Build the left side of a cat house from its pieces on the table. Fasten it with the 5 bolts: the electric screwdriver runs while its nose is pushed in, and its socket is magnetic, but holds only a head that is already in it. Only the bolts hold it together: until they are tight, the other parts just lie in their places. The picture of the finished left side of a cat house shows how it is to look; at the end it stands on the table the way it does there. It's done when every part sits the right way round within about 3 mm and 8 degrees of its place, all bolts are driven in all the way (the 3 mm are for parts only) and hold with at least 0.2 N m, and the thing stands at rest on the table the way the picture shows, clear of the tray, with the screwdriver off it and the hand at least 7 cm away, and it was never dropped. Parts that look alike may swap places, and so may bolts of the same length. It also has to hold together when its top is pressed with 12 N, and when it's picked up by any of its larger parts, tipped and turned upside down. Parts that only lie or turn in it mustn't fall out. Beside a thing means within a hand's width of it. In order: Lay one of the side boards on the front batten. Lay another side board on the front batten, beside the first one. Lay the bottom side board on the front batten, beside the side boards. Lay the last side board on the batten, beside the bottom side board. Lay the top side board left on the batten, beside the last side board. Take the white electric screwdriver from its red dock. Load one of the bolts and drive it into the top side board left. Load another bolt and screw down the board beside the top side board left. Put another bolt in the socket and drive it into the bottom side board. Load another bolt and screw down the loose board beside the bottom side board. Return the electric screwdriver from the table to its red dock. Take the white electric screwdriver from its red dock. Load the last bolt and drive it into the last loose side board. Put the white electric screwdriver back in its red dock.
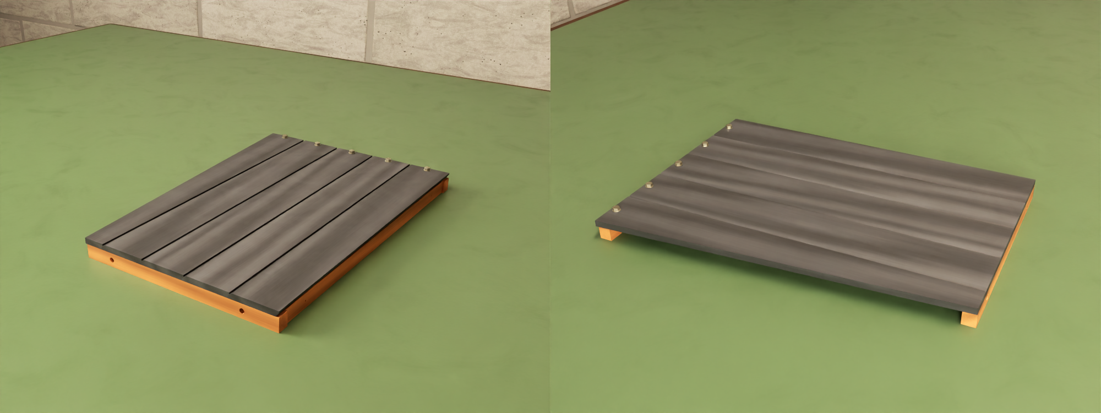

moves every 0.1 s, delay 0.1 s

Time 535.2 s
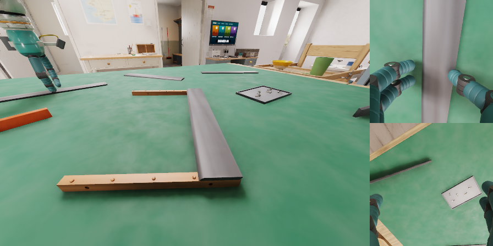C533 R596469313500600500400500499126t500425646i512574647m488574647e633440256 L391529352497600503563504423043t500531646i512471647m488470647e380459278

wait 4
Lt500500501
L500502500
L500503500
L501504499
L502504498t500501500
L502505497
L502505497
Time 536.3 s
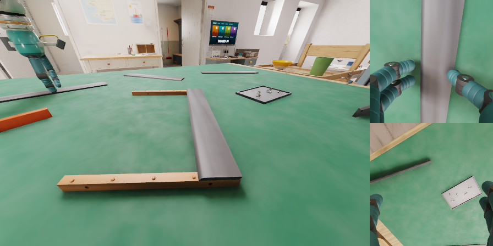C533 R596469313500600500400500499126t500425646i512574647m488574647e633440256 L391529352497600503563504423041t500529645i512471647m488470647e379459277

L501504498t500503501
L501504498t500501501
L501503498500500500500t500496499i500503499m500503499
L502504497499500499500
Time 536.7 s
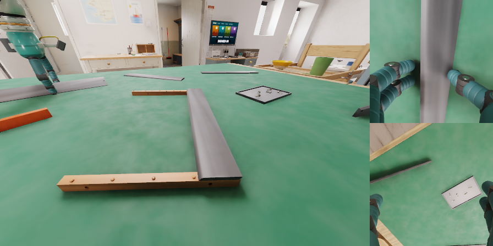C533 R596469313500600500400500499126t500425646i512574647m488574647e633440256 L392530351498600503563504423041t500529645i512471647m488470647e379459277

L502504497
L502503498499500499500i500502500m500502500
L501501498t500500501
L502500498500500501500
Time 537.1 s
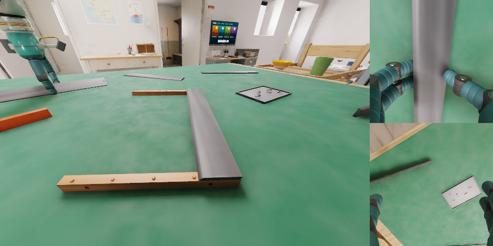C533 R596469313500600500400500499126t500425646i512574647m488574647e633440256 L393530350499600502564502423034t500525644i512474646m488473646e379459276

L502498498501500502500t500500501i500501500m500502500
L501495498502500501500t500500501i500502500m500502500
L500494499t500499500
L501494499i500502500m500502500
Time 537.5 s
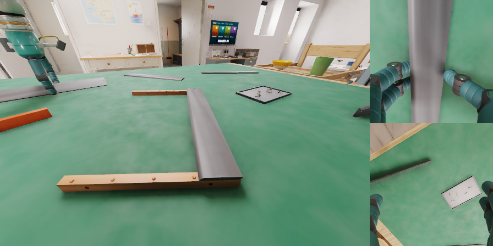C533 R596469313500600500400500499126t500425646i512574647m488574647e633440256 L393529349498600503564504423033t500525645i512475646m488475646e378458275

L502495499t500498500i500502500m500502500
L502495499
L502496498
L502497497t500498500i500502500m500502500
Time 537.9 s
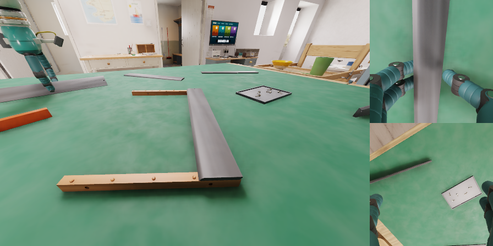C533 R596469313500600500400500499126t500425646i512574647m488574647e633440256 L394527348498600503564504423029t500523645i512477646m488477646e377457274

hold
hold
L500500500t500499500i500502500m500502500
Lt500499500
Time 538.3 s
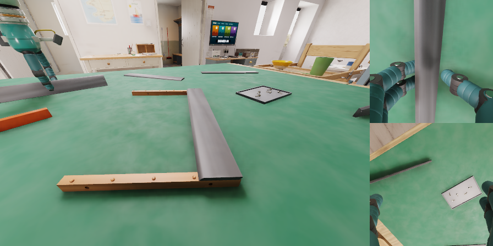C533 R596469313500600500400500499126t500425646i512574647m488574647e633440256 L394526348498600503564504423026t500521645i512478646m488478646e377457274

Lt500499500
Lt500498500i500501500m500501500
Li500502500m500502500
Lt500493498i500506499m500506499
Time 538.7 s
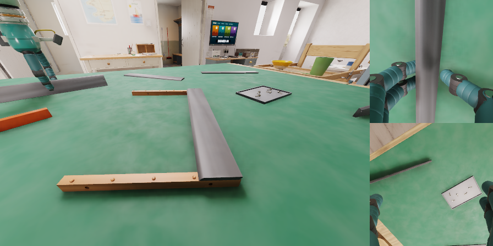C533 R596469313500600500400500499126t500425646i512574647m488574647e633440256 L394526348498600503564504423023t500520645i512480646m488480646e377457274

L501500499500501501500t500488495i500510497m500510497
Lt500486495i500511497m500511497
L501500500500500500500t500490496i500509497m500509497
L500497500t500494498i500507498m500506498
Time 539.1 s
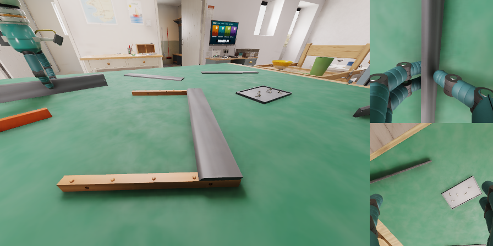C533 R596469313500600500400500499126t500425646i512574647m488574647e633440256 L395526347497600503563505422002t500508641i512489644m488489644e377457274

L500493500t500494499m500506499
L500491501t500493498i500506499
L501491501m500506499
Lt500491496i500507498m500507498
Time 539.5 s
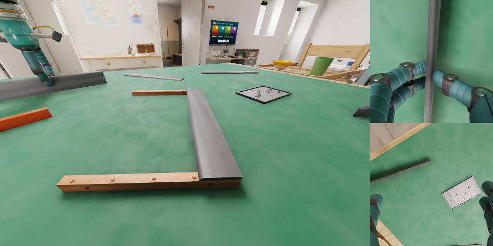C533 R596469313500600500400500499126t500425646i512574647m488574647e633440256 L395524348497600503563504423001t500508642i512490644m488490644e377456274

L500498500
Lm500508497
Li500508498
Lt500490496
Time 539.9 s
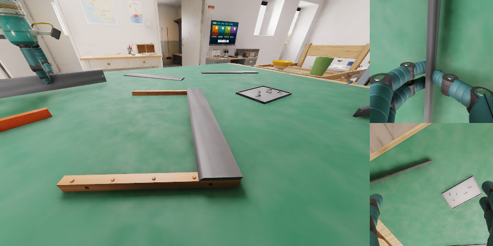C533 R596469313500600500400500499126t500425646i512574647m488574647e633440256 L395523348497600503563504423001t500508642i512490644m488490645e377456274

hold
Li500508497
Lt500489495m500508497
Li500509496
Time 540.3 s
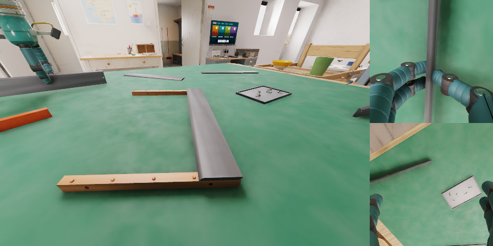C533 R596469313500600500400500499126t500425646i512574647m488574647e633440256 L395523348497600503563504423001t500508643i512490645m488490645e377456274

Lm500509497
hold
hold
hold
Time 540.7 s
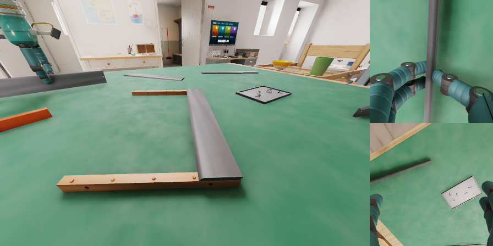C533 R596469313500600500400500499126t500425646i512574647m488574647e633440256 L395523348497600503563504423000t500508643i512491645m488490645e377456274

Lt500488495
hold
Lt500488494
hold
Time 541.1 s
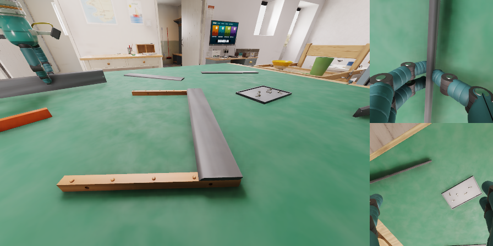C533 R596469313500600500400500499126t500425646i512574647m488574647e633440256 L395523348497600503563504423000t500508643i512490645m488490645e377456274

L500498500
L500491500
L502482499500499500500
L510475496500497499500
L519474493499495498500
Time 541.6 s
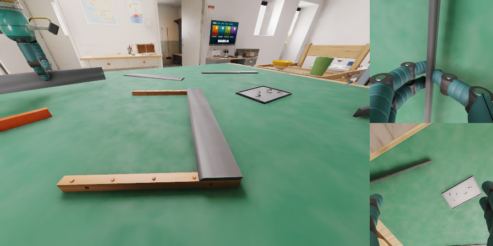C533 R596469313500600500400500499126t500425646i512574647m488574647e633440256 L396517347497600503564504423000t500508643i512490645m488490645e377453273

L531481489498493497500
L541490486498490496500
L546495484498488496500
L547497482498488496500e504496504
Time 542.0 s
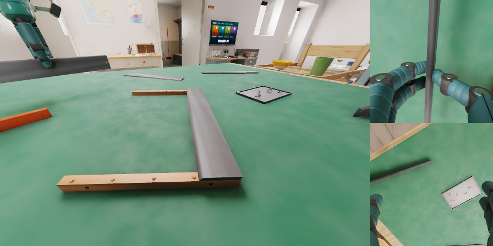C533 R596469313500600500400500499126t500425646i512574647m488574647e633440256 L410510342502600501573500432000t500508643i512490645m488490645e377451274

Re500500500 L546499481498489496500i500509497
L546500482498489495500e505499507
L546500482497488495500
L546496483498488495500i500510496
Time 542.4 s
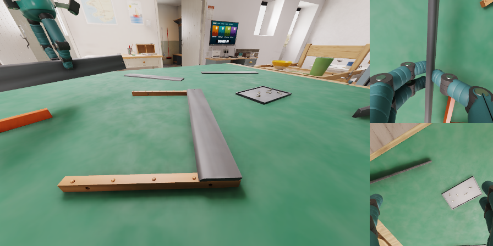C533 R596469313500600500400500499126t500425646i512574647m488574647e633439255 L431510334508600499584493445000t500507643i512490646m488490646e380451277

L546501482498489495500m500510496
L545500483498489495500
L545499483497488496500
L546498483497488496500e515499515
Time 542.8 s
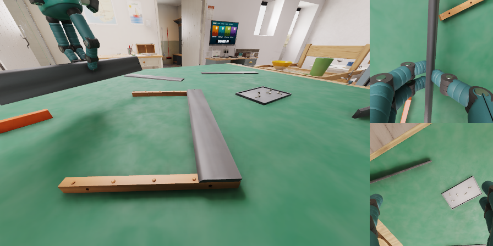C533 R596469313500600500400500499126t500425646i512574647m488574647e633440255 L451510326515599498591486461000t500507643i512490646m488490646e384453282

Re500502501 L546498483498489495500
L546498483498489495500e517500516
L546500481498488496500
L547494483499488496500
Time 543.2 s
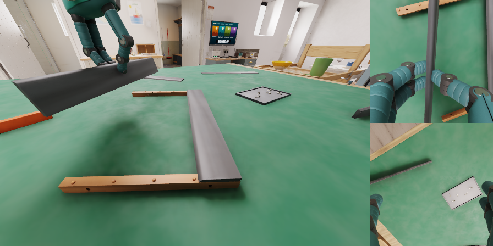C533 R596469313500600500400500499126t500425646i512574647m488574647e633440256 L471509319521598498595479478000t500507643i512490646m488490646e392453290

L547499480498488495500
L547500481498489495500
L542504483498490496500
L535509486498491497500e523504514
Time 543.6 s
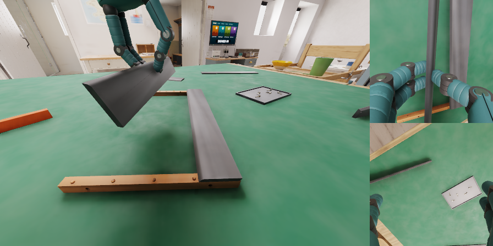C533 R596469313500600500400500499126t500425646i512574647m488574647e633440256 L492509311527596500596473495000t500507643i512490646m488490646e404455297

Re500500500 L523518491499494497500
L512523495500497498500
L504520498500499499500
L500517499
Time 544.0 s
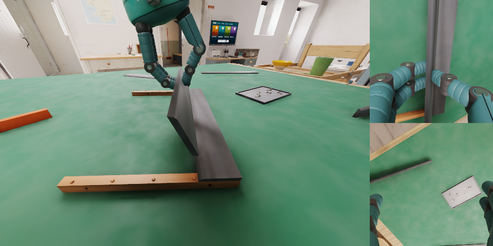C533 R596469313500600501400500499126t500425646i512574647m488574647e633440255 L500516307530595501595470502000t500507643i512490646m488490646e408458300

L500507501
hold
L500500500
Li500511495
hold
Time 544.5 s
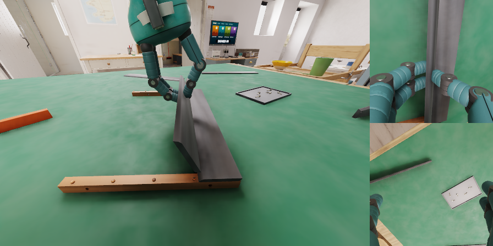C533 R596469313500600500400500499126t500425646i512574647m488574647e633440256 L500520307530595501595470503000t500507643i512490646m488490646e409460300

hold
hold
hold
hold
hold
hold
hold
hold
hold
hold
hold
hold
hold
hold
hold
hold
hold
hold
hold
hold
hold
hold
hold
hold
hold
hold
hold
hold
hold
Lm500509496
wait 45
Lm500509497
hold
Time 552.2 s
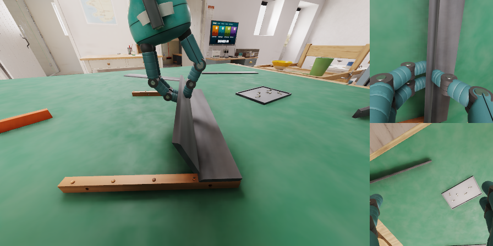C533 R596469313500600500400500499126t500425646i512574647m488574647e633440256 L500520307530595501595470503000t500507643i512490646m488490646e409460300

hold
hold
hold
hold
hold
hold
hold
hold
hold
Lm500510496
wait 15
L500500500500499500500
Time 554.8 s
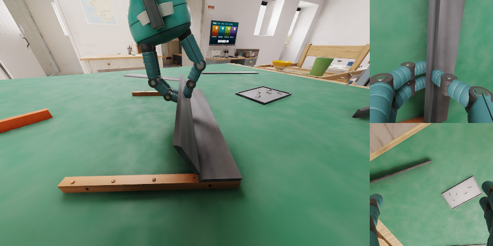C533 R596469313500600500400500499126t500425646i512574647m488574647e633440256 L500520307530595501595470503000t500507643i512490646m488490646e409460300

L500503500502498498500
L499505499503498497500
L499505499
L500504500
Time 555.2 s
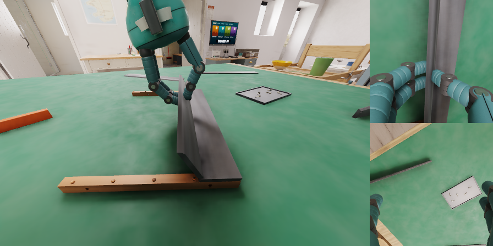C533 R596469313500600500400500499126t500425646i512574647m488574647e633440256 L500521307533594504594467504000t500507643i512490646m488490646e407461299

L500503500
Lt500492496i500507497m500507497
L498500501499501499500t500498499i500502499m500502499
L498500501498501499500t500501500i500499500m500499500
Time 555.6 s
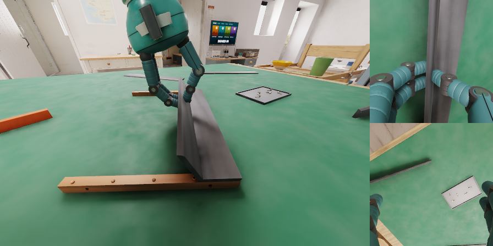C533 R596469313500600500400500499126t500425646i512574647m488574647e633440255 L500522307533594503594467504001t500508643i512490646m488490646e406462299

L497501501498501499500t500502500i500498500m500498500
L497501500t500500499i500500499m500499500
L497501500t500501500i500499500m500499500
L497501500t500503500i500496500m500497500
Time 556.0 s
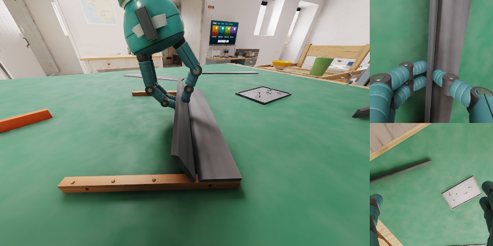C533 R596469313500600500400500499126t500425646i512574647m488574647e633440255 L499522307534594501594466503004t500509643i512488646m488488646e405462298

L497502500500500499500t500504500
L497502500t500505500i500496500m500495500
L498502500500500499500t500506501i500497500
L498502500t500507502i500496501m500495500
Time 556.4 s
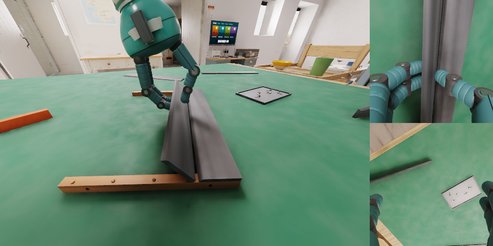C533 R596469313500600500400500499126t500425646i512574647m488574647e633440256 L498523307535594501594465503014t500515643i512483646m488483646e403463297

L497502500t500506502
L497503500500500499500t500506501i500496500m500496500
L497503500i500497500
L497503500t500505500i500496500m500496500
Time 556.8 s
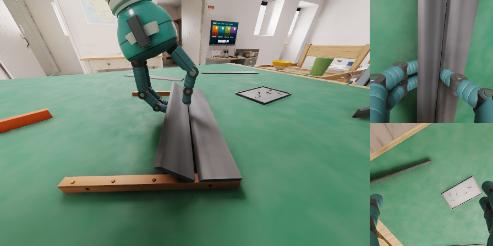C533 R596469313500600500400500499126t500425646i512574647m488574647e633440256 L496524307536593501593464503026t500522645i512479647m488479646e402464296

L497503500500500499500
L497503500t500504500i500496500m500497500
L497503500m500498500
L498503500
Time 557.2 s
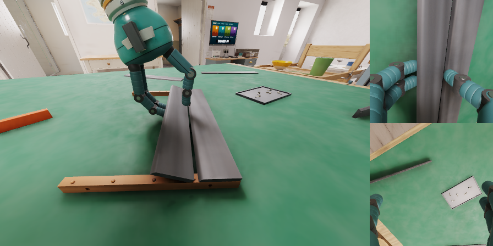C533 R596469313500600500400500499126t500425646i512574647m488574647e633440256 L495526307537593501593463503034t500526645i512475647m488475647e400464295

L501502500
L503500500
L504499500
L503499500
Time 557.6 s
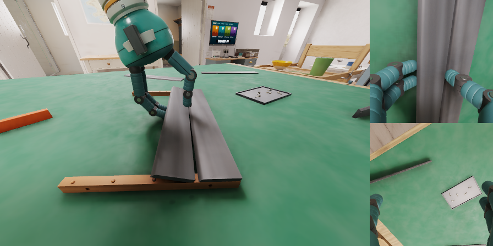C533 R596469313500600500400500499126t500425646i512574647m488574647e633440256 L496526307537593501593463503035t500527645i512474647m488474647e401465296

hold
L501500500500500499500
hold
hold
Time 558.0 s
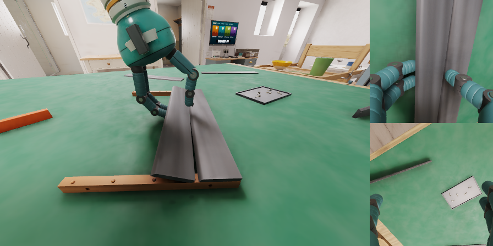C533 R596469313500600500400500499126t500425646i512574647m488574647e633440256 L497526307538593501593462503035t500527645i512474647m488474647e401465296

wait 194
Lt500499500i500501500m500501500
L501500500t500495499i500504499m500504499
Lt500491498i500508498m500508498
L501499500t500486496i500512497m500512497
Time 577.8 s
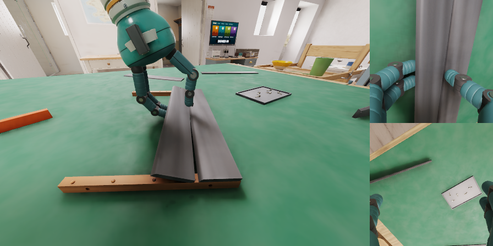C533 R596469313500600500400500499126t500425646i512574647m488574647e633440256 L497526307538593501593462503031t500524645i512476646m488476646e401465296

L501498500
L501497500t500491497i500509498m500509498
L501496500500500501500t500496500i500505500
L501496500500500504500t500494499i500506499m500506499
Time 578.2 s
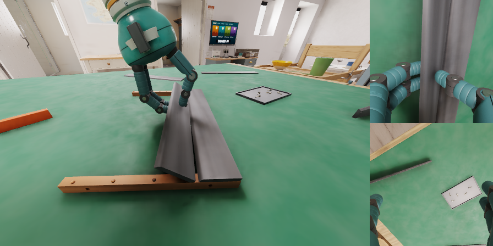C533 R596469313500600500400500499126t500425646i512574647m488574647e633440256 L497525307538593501593462503006t500511641i512488644m488487644e402464296

L502497500500500505500t500497500i500503500
L503498500500500504500t500495498i500504498m500504499
L503499500t500493498i500506499m500507499
L503499500500500501500i500506498
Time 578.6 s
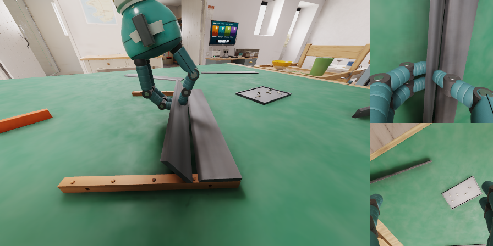C533 R596469313500600500400500499126t500425646i512574647m488574647e633440256 L498524307532595501595468503002t500509642i512490644m488490644e405463298

L503499500500500501500t500492497
L504500500500500501500t500492497i500507498m500508497
L503500500500500501500t500491497
L503501501500500502500
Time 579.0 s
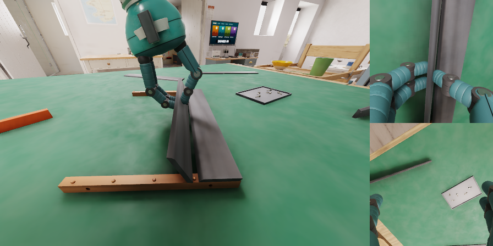C533 R596469313500600500400500499126t500425646i512574647m488574647e633440256 L499523307531595501595469503001t500508642i512491644m488490645e407462299

Lt500491496i500508498m500509497
hold
hold
hold
L502500500
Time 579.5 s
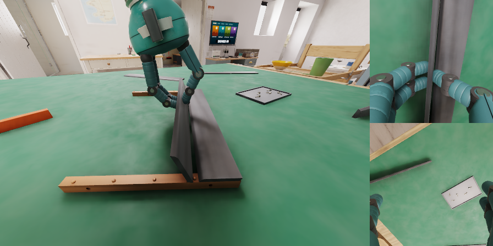C533 R596469313500600500400500499126t500425646i512574647m488574647e633440256 L499523308529596501596471503000t500508642i512491645m488490645e408462300

L502496501
L501493501
L500492500t500491496i500508497m500509497
L500493500i500508497
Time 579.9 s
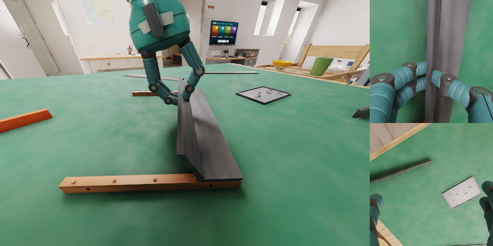C533 R596469313500600500400500499126t500425646i512574647m488574647e633440256 L500521308529596501596471503000t500505641i512493645m488494644e408461300

L500496500
Lt500493497m500507497
Lt500492497m500508497
hold
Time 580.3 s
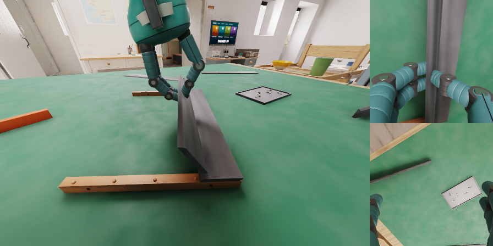C533 R596469313500600500400500499126t500425646i512574647m488574647e633440256 L500520308529596501596471503000t500505642i512494645m488494644e408460300

Li500508497
Lt500492496i500509496
Lm500509496
Lt500491496
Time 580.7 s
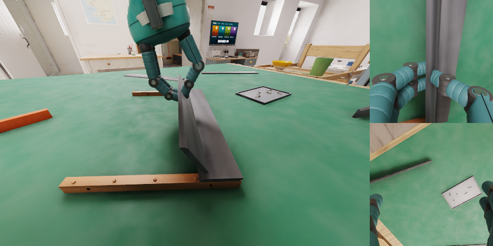C533 R596469313500600500400500499126t500425646i512574647m488574647e633440256 L500520308529596501596471503000t500505642i512494645m488494645e408460300

hold
hold
hold
hold
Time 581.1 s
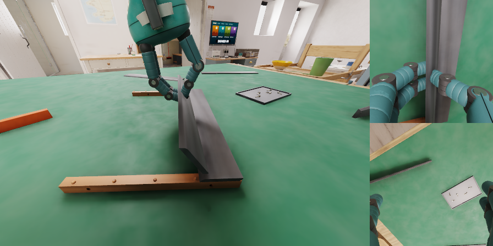C533 R596469313500600500400500499126t500425646i512574647m488574647e633440256 L500520308529596501596471503000t500504642i512494645m488494645e408460300

hold
hold
hold
hold
hold
hold
hold
hold
hold
hold
hold
Li500509496
hold
hold
hold
hold
hold
hold
hold
hold
hold
hold
hold
hold
hold
Lt500490495
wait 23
Li500509497
hold
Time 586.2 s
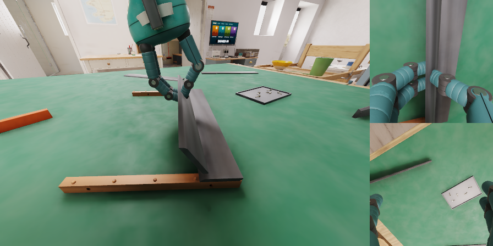C533 R596469313500600500400500499126t500425646i512574647m488574647e633440256 L500520308529596501596471503000t500504642i512493646m488494645e408460300

Li500509496
Lm500510496
hold
Li500509496
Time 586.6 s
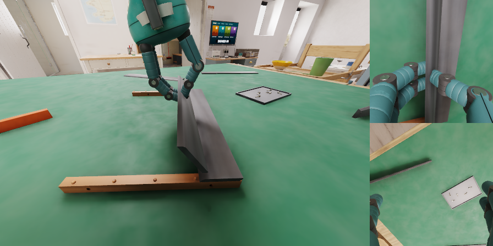C533 R596469313500600500400500499126t500425646i512574647m488574647e633440256 L500520308529596501596471503000t500504642i512494646m488494645e408460300

hold
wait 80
L500500500500500501500
L501500500501501504500
L502499500501502506500
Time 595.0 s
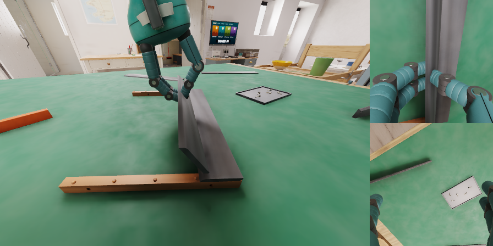C533 R596469313500600500400500499126t500425646i512574647m488574647e633440256 L500520308527596501596473503000t500504642i512494646m488494645e410460301

L501499500501501507500
L500500499500501506500
L500500500
hold
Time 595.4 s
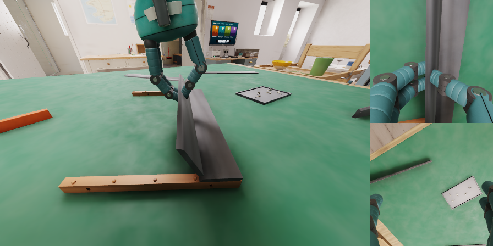C533 R596469313500600500400500499126t500425646i512574647m488574647e633440256 L500520307519598501598481501000t500504642i512494646m488494645e414458302

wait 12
Lm500511495
hold
hold
Lm500510495
